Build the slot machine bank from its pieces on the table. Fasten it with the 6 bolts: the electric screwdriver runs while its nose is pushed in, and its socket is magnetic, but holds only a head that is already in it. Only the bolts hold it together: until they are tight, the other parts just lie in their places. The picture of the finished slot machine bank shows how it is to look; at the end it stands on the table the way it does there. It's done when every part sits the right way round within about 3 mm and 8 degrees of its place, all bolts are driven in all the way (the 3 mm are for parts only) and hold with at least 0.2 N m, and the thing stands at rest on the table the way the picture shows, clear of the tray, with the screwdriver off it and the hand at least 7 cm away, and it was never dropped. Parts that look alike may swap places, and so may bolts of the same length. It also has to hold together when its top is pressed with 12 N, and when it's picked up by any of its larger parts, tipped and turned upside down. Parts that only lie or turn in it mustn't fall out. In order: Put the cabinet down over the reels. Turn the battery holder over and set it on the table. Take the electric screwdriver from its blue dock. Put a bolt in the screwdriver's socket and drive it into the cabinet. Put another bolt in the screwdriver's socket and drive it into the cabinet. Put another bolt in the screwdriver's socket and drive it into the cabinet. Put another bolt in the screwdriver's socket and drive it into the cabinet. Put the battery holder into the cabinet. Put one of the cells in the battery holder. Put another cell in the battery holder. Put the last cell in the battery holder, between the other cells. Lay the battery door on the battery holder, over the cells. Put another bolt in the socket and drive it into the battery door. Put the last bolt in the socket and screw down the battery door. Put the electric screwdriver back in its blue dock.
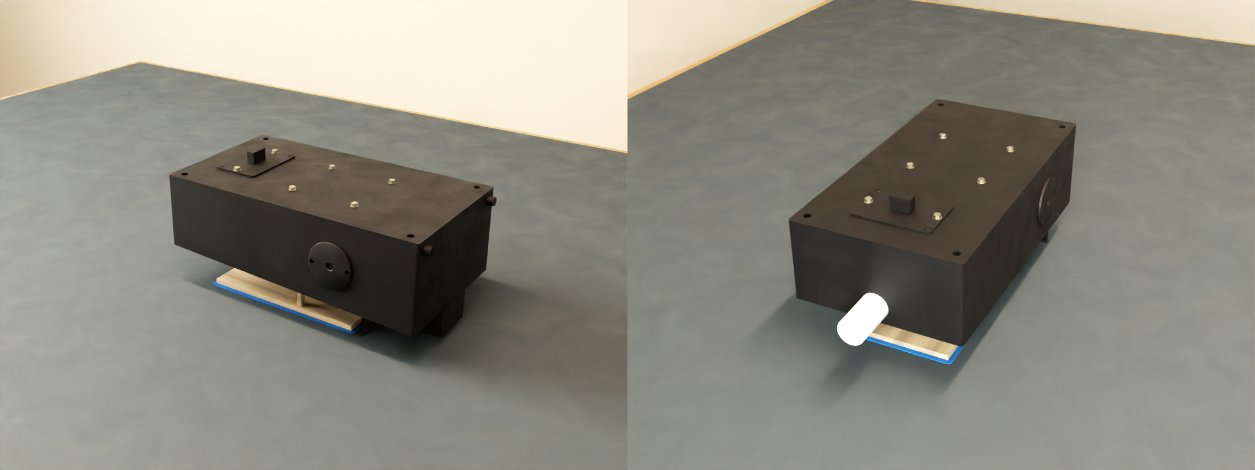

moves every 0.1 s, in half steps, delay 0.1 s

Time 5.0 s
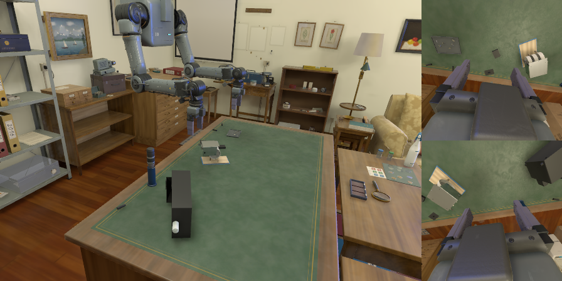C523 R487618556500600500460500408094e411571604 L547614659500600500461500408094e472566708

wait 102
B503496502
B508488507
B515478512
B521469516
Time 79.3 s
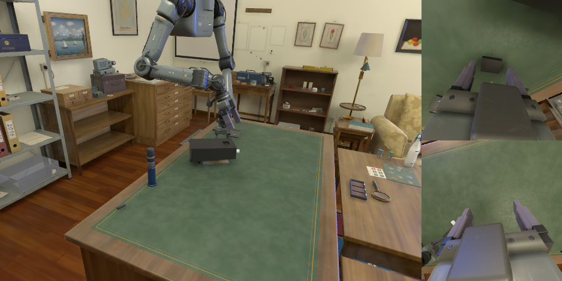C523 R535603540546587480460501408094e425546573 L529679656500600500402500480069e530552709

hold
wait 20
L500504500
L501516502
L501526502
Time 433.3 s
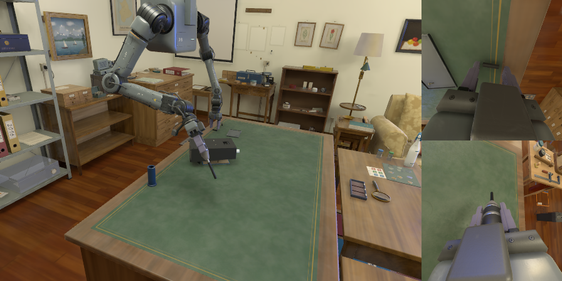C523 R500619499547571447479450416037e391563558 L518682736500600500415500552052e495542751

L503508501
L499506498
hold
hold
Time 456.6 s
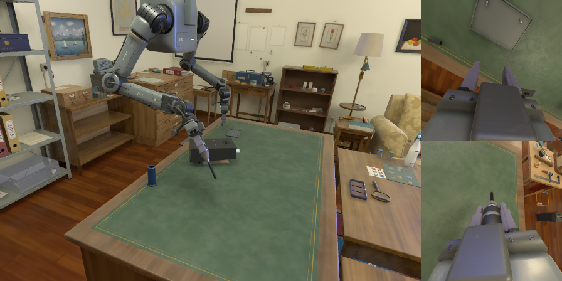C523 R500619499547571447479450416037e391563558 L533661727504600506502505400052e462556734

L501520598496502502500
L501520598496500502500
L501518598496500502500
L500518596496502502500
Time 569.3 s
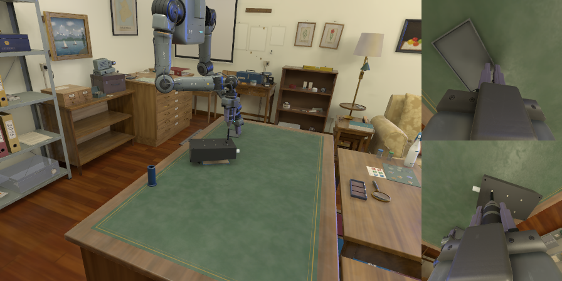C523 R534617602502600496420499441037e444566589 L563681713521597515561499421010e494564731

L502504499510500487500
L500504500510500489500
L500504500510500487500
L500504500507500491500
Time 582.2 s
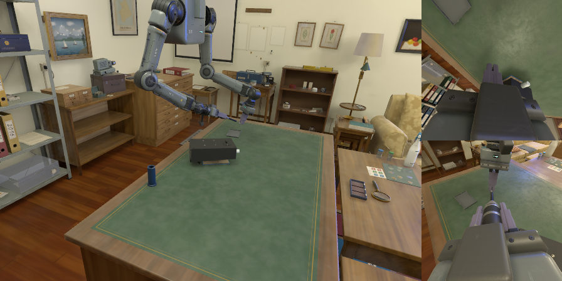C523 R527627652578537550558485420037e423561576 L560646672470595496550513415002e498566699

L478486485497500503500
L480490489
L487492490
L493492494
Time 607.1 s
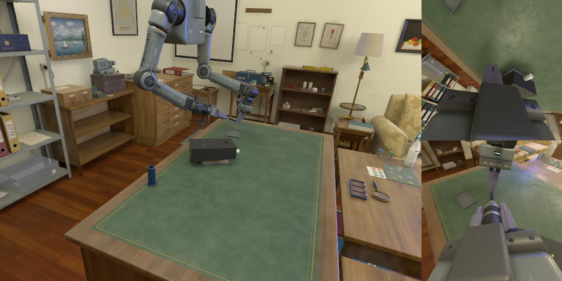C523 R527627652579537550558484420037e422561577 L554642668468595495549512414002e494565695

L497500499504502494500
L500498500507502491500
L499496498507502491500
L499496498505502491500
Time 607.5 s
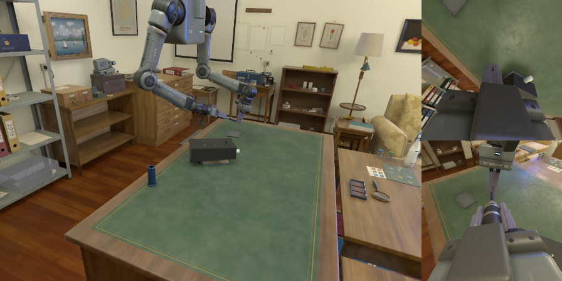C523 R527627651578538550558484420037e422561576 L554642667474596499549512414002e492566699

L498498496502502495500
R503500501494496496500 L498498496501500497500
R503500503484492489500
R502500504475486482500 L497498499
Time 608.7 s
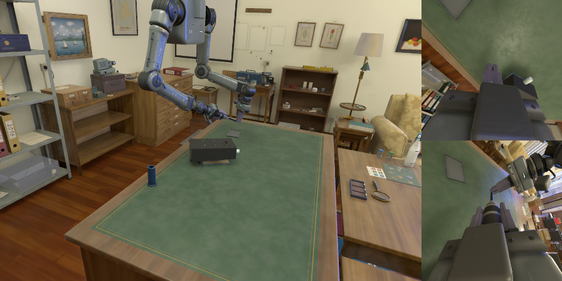C523 R526628651576539552555419480037e430560568 L554641667478597501549512414001e491566703

R503500501478486483500
R502500499493496494500
R501500502509504505500
R503500501516508511500
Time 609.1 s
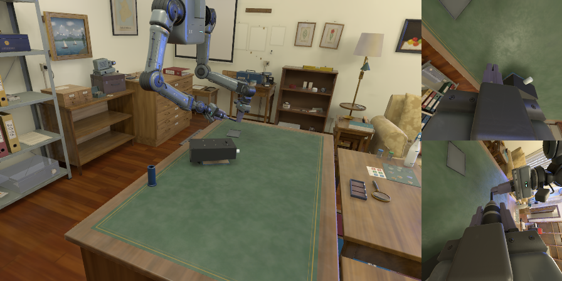C523 R526628651576539552549413495037e433560566 L554641667478597501549512414002e491566703

R503498501518510512500
R503498501521510513500
R503500501520510511500
R503500501518510512500
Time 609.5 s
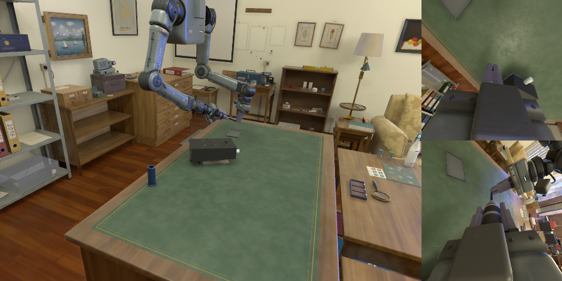C523 R526628651576538552555419479037e431560567 L554641667478597501549512414002e491566703

R503498501518510512500
hold
R503500501499500498500
R503500501491496493500
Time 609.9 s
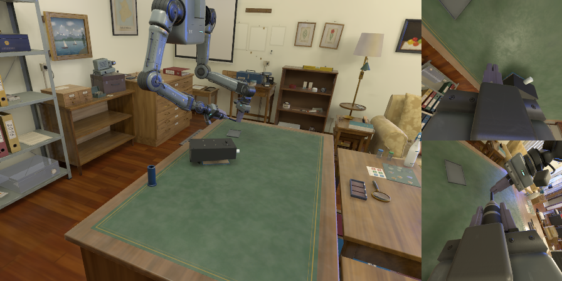C523 R526628651576538552559425469037e430560568 L554641667478597501549512414001e491566702

R501500502485492491500
R503498501483490490500
R502500499484492489500
R501500502490494491500
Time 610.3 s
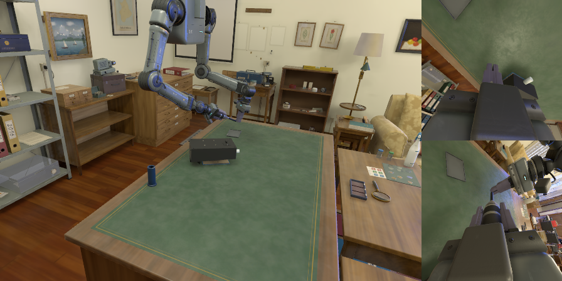C523 R527628651576539552555418481037e431560567 L554641667478597501549512414002e491566703

R501500502
hold
hold
hold
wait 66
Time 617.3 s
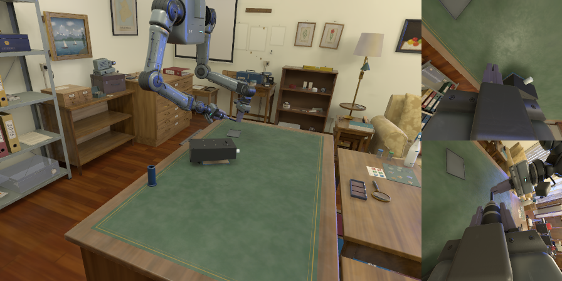C523 R526628651576539552553416485037e431560567 L554641667478597501549512414002e491566702

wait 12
L499502498500500500514
L499502498500500500508
hold
hold
hold
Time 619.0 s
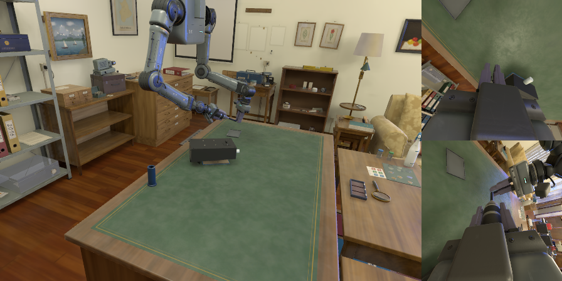C523 R527628651576539552553416485037e431560567 L554641667478597501549512414016e491566703

hold
hold
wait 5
R493496494 L506502504
R484488487 L516506513499502498500
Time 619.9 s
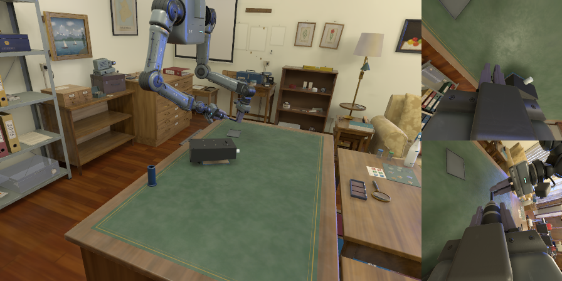C523 R526628651576539552553416485037e432560567 L554642667477597501549512414010e491566703

R487488480503506507500 L528500520497508493500
R507492475511514521500 L537484525491520484500
R529494472518522531500 L545468533489532474500
R545496468523530538500 L550456540488540466500
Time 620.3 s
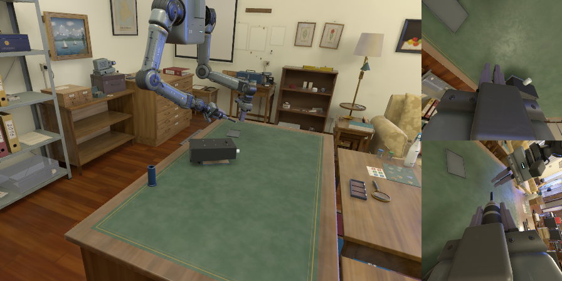C523 R526626646575544549561424476037e429558564 L561640672486599499540504408010e492566705

R551498467526536541500 L553448542489546464500
R552498464526540541500 L555446542490546461500
R551498463524542540500 L557446541493546459500
R546496465523544538500 L553446542498546460500
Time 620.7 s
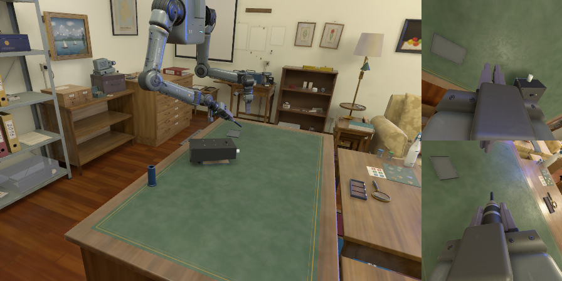C523 R537625639571559538569453445037e431560567 L573628681514599490505490401010e490566719

R543494468522546536500 L552446539500544459500
R537494469521548534500 L548448536502540460500
R528494468522550532500 L540458528504532468500
R521492469522550532500 L528472519503520477500e510466563
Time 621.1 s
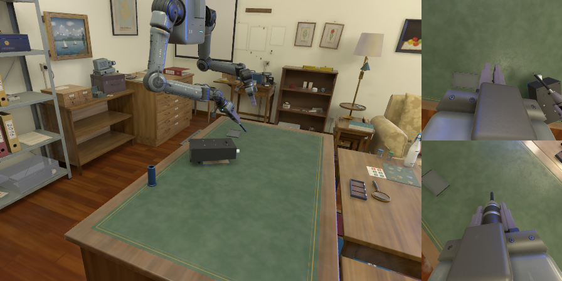C523 R546624632564573525552483416037e434563574 L584617690538591483470495405010e493558746

R513492470520550531500 L515484509501512487500
R509490475517552530500 L509490507501506493500
R501488478517552530500 L504494505500504496500
R493484479515552530500 L503496503
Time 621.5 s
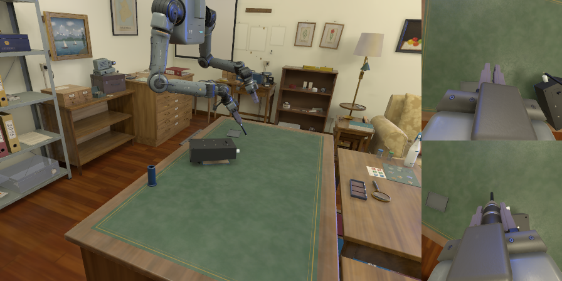C523 R549622626552584513516506401037e436565585 L587613692545587481462499408010e494553755

R485484480513552531500
R479482483513554529500
R471480484511556530500
R466478486508554529500
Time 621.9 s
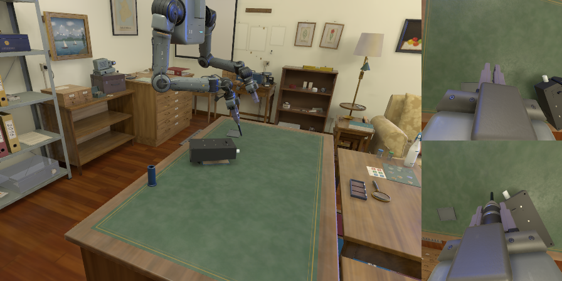C523 R546619621535594505472516405037e438566595 L587613692545587480461499408010e494552756

R463478485506554528500
R457478486502554530500
R456486489499552529500
R458502490498546527500
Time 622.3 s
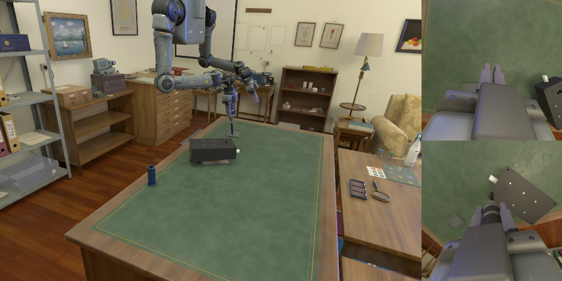C523 R537614618513599499433508426037e444566590 L587613692545587480461499408010e494552756

R469518494499532518500
R486526497499514507500
R497522499
R502514499
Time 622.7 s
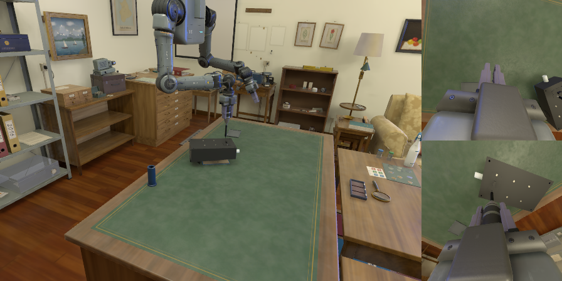C523 R532619617502600497419499441037e447566588 L587613692545587480461499408010e494552756

R500506500
R499502498
R499500498
hold
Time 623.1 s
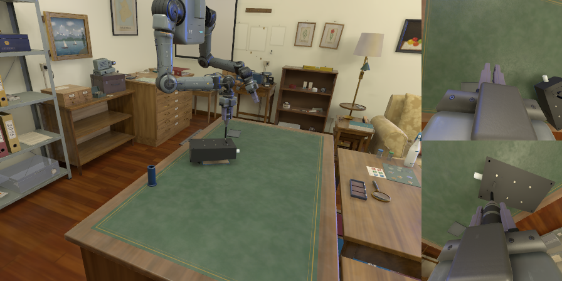C523 R532621617502600497420500441037e446566589 L587613692545587480461499408010e494552756

hold
hold
hold
hold
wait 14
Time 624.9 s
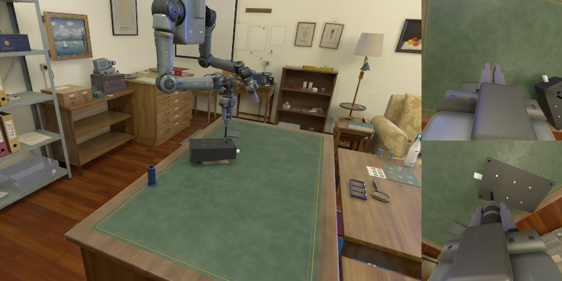C523 R532621617502600496420500440037e446566589 L587613692545587480461499408010e494552756

hold
hold
hold
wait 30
R500502500
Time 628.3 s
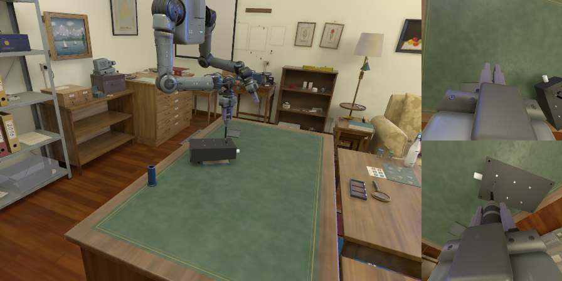C523 R532621617502600496420500440037e446566589 L587613692545587480461499408010e494552756

R500506500
R500508500
R500506500
R500504500
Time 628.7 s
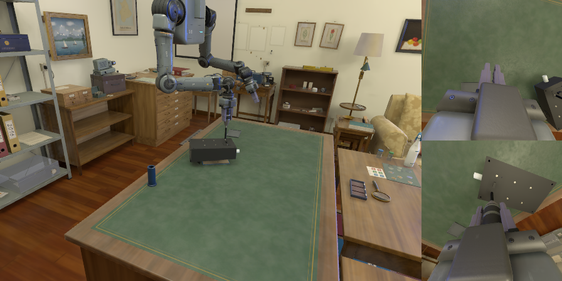C523 R532622617502600497420500440037e446566589 L587613692545587480461499408010e494552756

R500504500
hold
R500500500
hold
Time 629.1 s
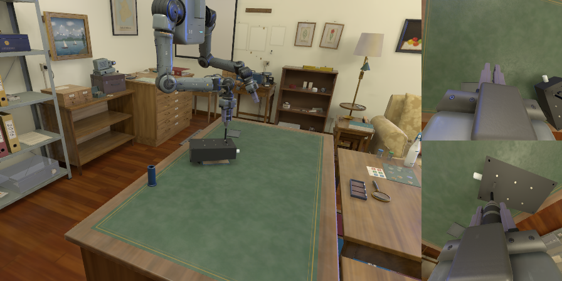C523 R532623617502600497420500440037e446566590 L587613692545587480461499408010e494552756

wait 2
R500500500
R500502500
R500504500
R500506500
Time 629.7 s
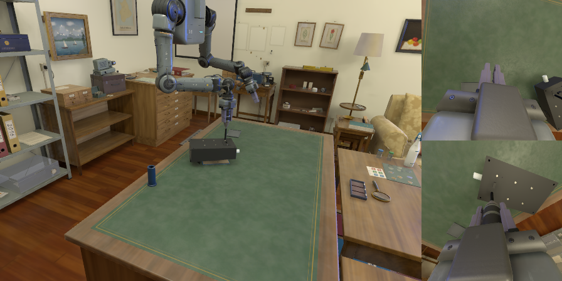C523 R532624617502600497420500440037e445566590 L587613692545587480461499408010e494552756

R500506500
R500506500
R499508498
hold
